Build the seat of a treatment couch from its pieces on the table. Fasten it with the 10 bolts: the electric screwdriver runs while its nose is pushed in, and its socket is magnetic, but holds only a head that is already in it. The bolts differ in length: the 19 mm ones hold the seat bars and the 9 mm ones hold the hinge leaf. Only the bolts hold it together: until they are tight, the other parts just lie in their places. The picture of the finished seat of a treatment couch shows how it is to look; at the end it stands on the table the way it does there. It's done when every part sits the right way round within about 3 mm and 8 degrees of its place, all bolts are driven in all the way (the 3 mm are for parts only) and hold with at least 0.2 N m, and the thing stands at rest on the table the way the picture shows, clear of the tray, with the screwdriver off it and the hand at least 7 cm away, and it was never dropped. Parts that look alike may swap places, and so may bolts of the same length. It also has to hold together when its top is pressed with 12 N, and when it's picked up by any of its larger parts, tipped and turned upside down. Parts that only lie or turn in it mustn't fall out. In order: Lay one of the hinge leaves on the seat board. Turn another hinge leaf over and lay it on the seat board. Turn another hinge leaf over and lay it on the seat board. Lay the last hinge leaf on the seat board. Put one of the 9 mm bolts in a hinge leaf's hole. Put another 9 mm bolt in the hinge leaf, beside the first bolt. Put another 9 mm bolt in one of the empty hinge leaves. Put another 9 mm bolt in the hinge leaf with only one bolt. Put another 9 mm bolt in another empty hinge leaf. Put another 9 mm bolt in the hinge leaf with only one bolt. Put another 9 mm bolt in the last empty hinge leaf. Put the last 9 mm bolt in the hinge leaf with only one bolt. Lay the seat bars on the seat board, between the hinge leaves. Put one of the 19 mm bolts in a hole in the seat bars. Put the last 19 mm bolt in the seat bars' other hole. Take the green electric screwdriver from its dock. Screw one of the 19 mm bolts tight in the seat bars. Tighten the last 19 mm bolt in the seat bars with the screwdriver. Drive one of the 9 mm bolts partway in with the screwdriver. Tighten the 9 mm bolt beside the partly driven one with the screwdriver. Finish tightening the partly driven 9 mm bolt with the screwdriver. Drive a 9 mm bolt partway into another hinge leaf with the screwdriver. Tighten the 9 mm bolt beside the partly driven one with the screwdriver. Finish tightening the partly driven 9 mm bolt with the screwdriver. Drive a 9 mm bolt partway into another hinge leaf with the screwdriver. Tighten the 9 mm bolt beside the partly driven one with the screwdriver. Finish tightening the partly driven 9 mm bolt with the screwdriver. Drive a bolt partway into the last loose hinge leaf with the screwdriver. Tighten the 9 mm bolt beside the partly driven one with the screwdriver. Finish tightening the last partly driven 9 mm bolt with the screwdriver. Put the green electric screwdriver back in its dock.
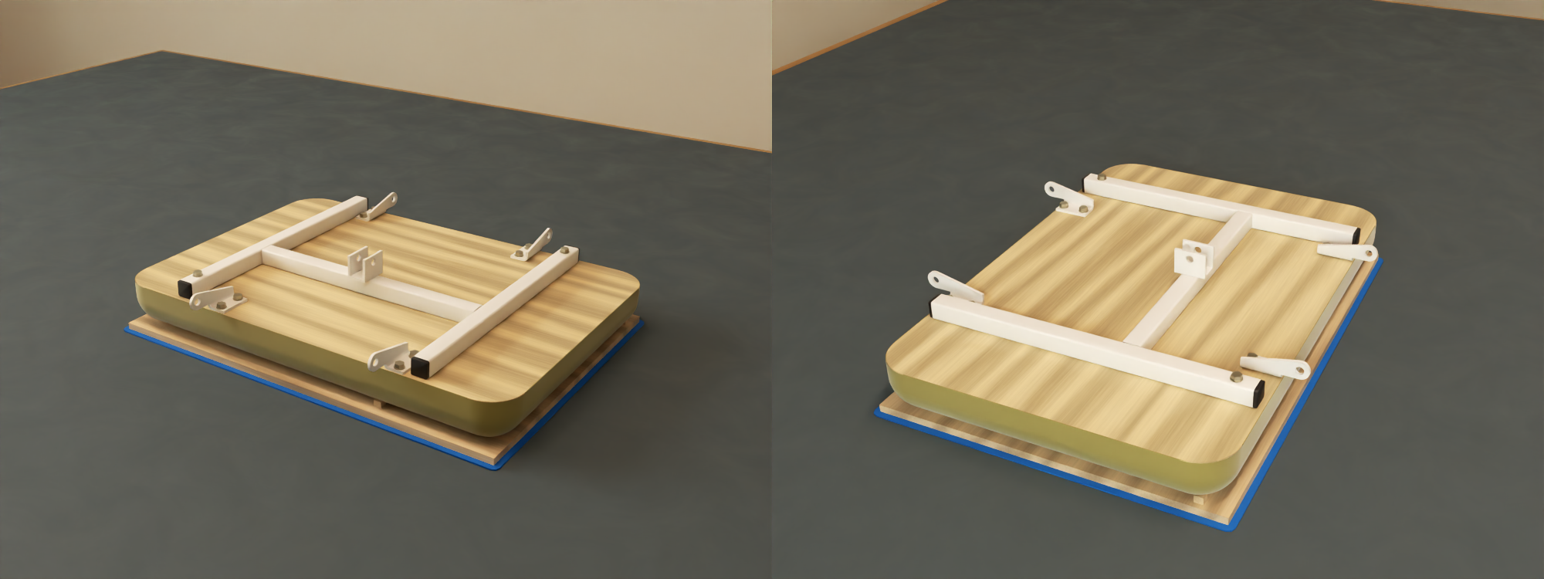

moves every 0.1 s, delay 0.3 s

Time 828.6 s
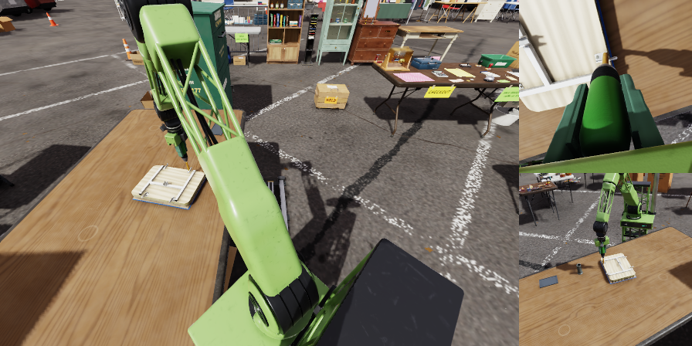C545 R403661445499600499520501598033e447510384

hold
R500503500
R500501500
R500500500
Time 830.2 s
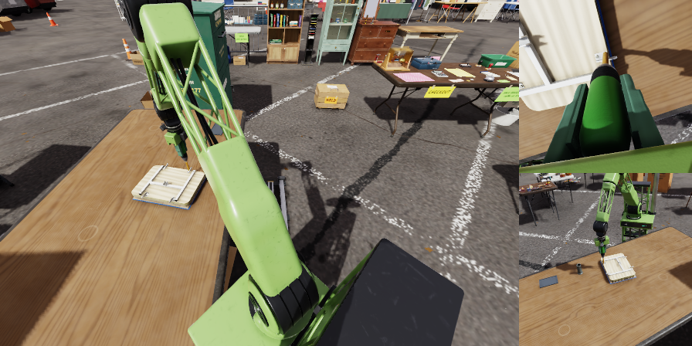C545 R403660445499600499520501598033e447510383

hold
hold
hold
hold
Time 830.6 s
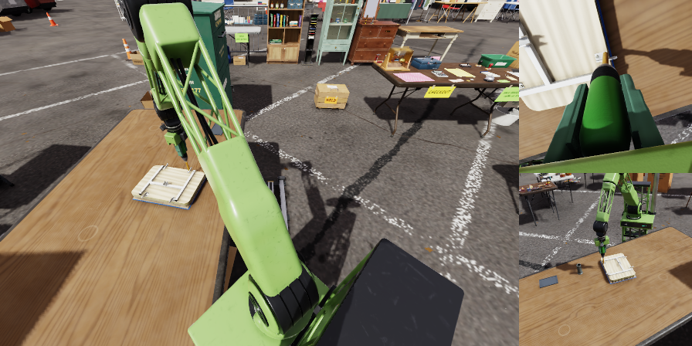C545 R403660445499600499520501598033e447510383

hold
hold
hold
hold
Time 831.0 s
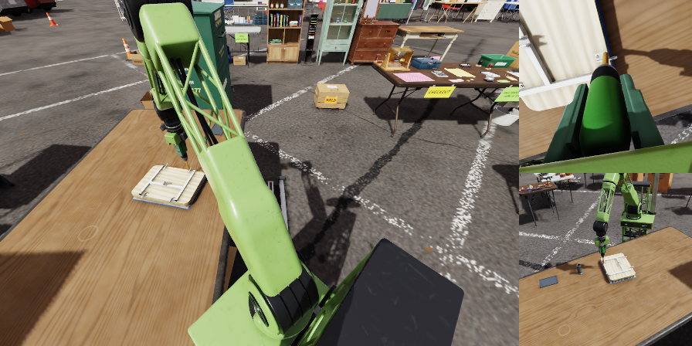C545 R403660445499600499520501598033e447510383

hold
hold
hold
hold
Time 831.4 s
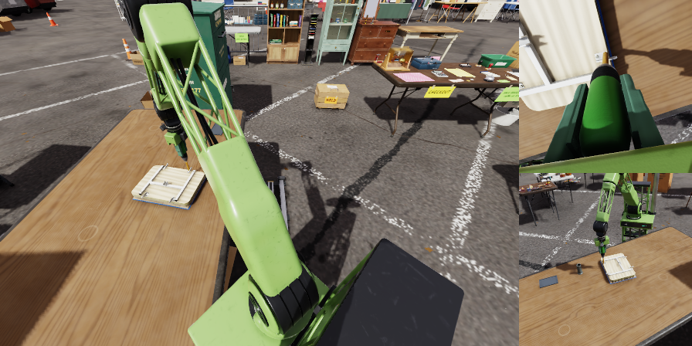C545 R403660445499600499520501598033e447510383

hold
hold
hold
hold
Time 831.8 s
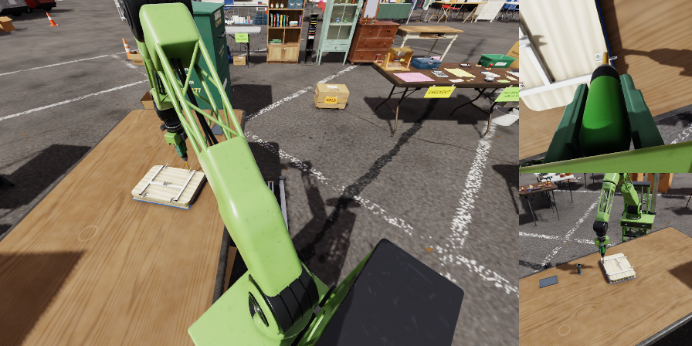C545 R403660445499600499520501598033e447510383

hold
hold
hold
hold
